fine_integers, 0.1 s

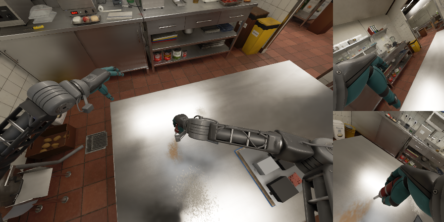R 468 -50 887, -6 4 -100, 93 37 -4, 31, tips 15 21 124, 24 67 125, 6 68 125, -10 41 64. L 568 243 1104, 43 -17 -88, -83 30 -47, 96, tips 15 12 123, 21 -106 124, 4 -106 125, -13 -107 122. Base. Head 3 59. Camera 228 3 1472, 51 2 -86, 4 -100 0
46756,-5009,88723,-17217,-25362,3,3110,1453,2141,12432,2350,6701,12513,621,6802,12503,-1018,4104,6376,56768,24328,110411,-16143,23084,-5849,9600,1500,1213,12294,2057,-10569,12388,411,-10614,12506,-1259,-10718,12169,0,0,0,441,10305

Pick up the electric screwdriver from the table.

46654,-5117,88323,-17217,-25333,58,2812,1455,2397,12358,2326,6557,12490,613,6702,12504,-1014,4098,6392,56708,24323,110388,-16145,23087,-5849,9600,1497,1222,12291,2053,-10561,12390,417,-10599,12480,-1258,-10737,12136,1,5,0,445,10306
